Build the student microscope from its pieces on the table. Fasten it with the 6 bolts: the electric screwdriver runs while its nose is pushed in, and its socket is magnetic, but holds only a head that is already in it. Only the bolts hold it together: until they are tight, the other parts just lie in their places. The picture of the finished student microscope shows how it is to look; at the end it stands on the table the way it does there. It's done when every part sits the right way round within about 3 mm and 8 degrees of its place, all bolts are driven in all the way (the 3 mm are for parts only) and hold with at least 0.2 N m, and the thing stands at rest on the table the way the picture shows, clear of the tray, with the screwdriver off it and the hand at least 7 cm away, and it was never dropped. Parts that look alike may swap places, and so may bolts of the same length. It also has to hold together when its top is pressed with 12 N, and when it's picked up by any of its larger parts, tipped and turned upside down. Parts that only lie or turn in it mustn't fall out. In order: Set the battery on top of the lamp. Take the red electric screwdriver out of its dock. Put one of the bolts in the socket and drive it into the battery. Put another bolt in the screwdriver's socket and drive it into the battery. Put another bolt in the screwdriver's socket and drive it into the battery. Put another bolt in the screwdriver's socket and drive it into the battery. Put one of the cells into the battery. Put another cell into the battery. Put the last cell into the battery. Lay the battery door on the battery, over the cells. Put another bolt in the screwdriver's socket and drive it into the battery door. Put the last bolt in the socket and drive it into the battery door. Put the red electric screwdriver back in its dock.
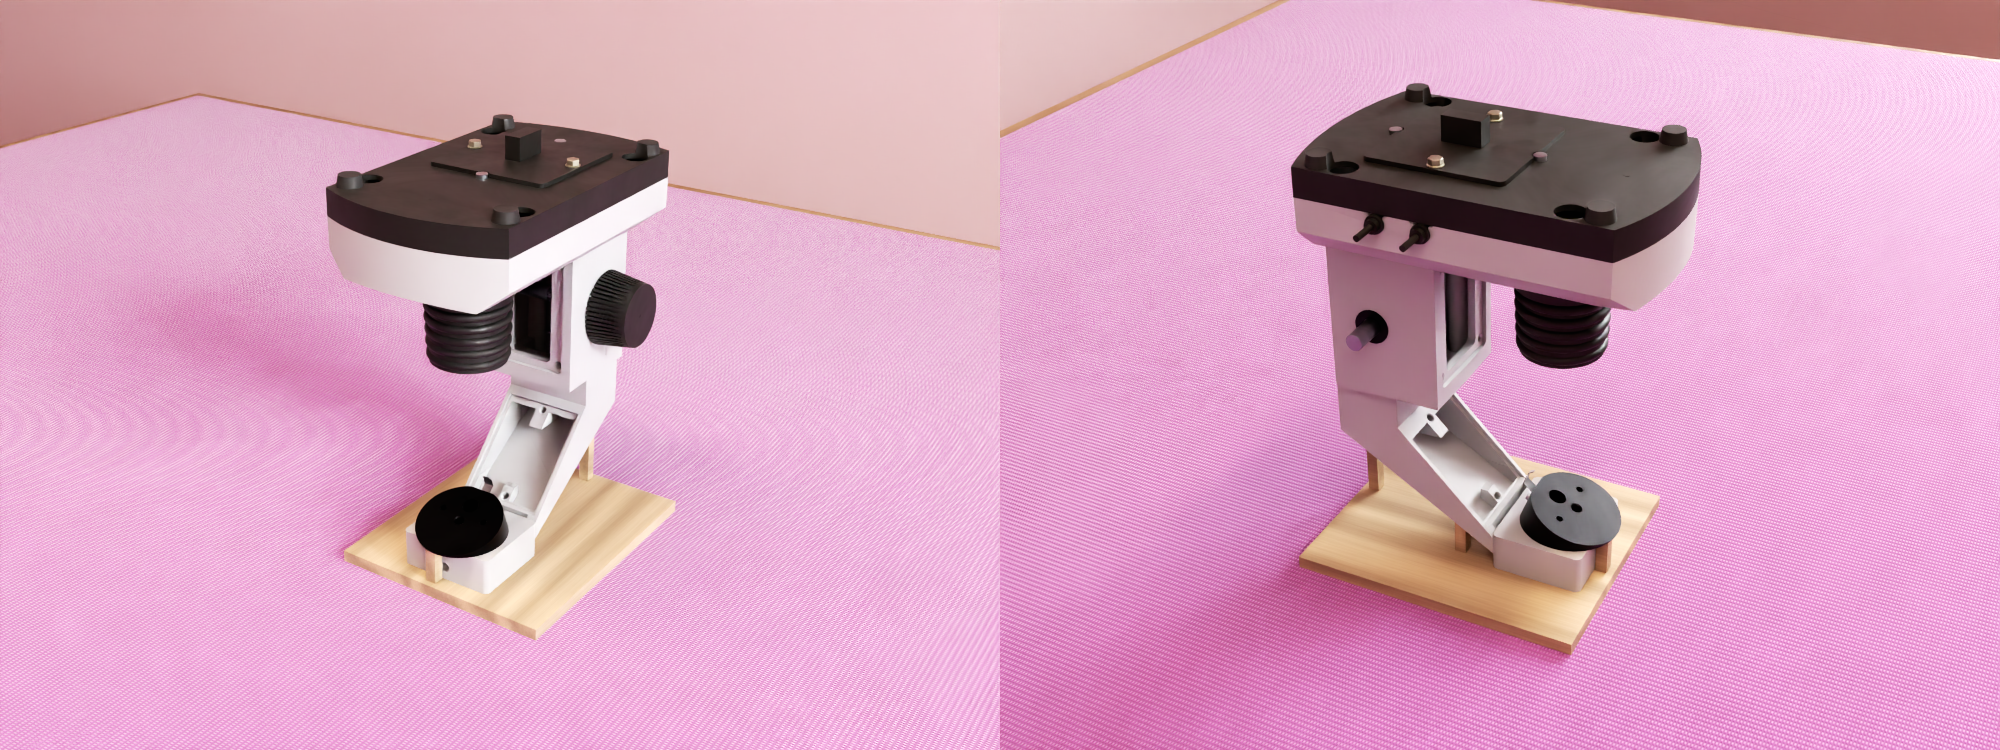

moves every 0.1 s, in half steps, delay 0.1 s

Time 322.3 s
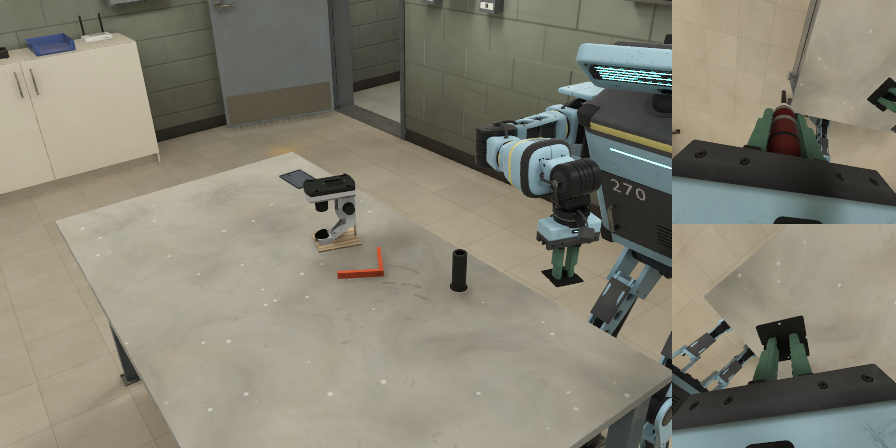C528 R604677518500600500402500478017e585633593 L645647475500600500447500585031e715618454

B501488500
B501487500
B501485500
B501483500
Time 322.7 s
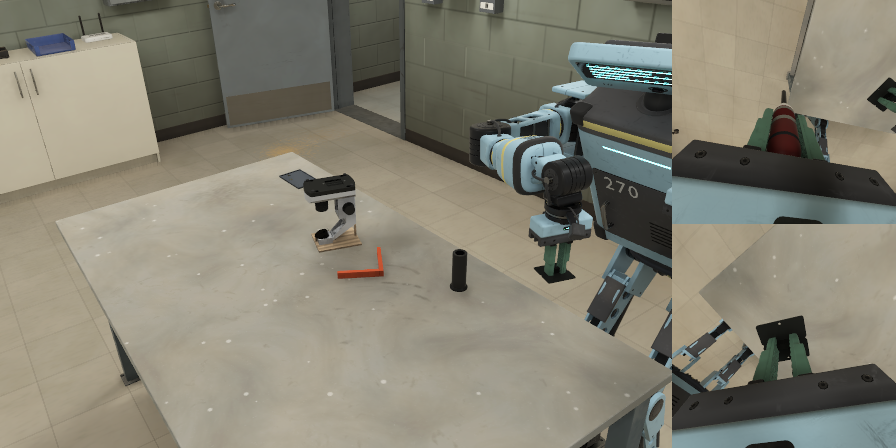C528 R601677522500600500402500478017e582633597 L642647479500600500447500585031e712618458

B501481500
B501480500
B501479500
B501477500
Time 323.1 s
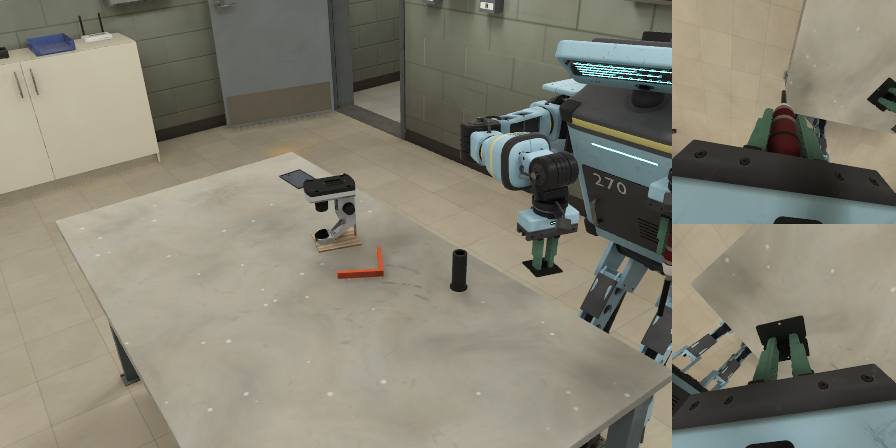C528 R596677529500600500402500478017e578633603 L637647485500600500447500585031e707618465

B501475500
B502474500
B502472500
B502471500
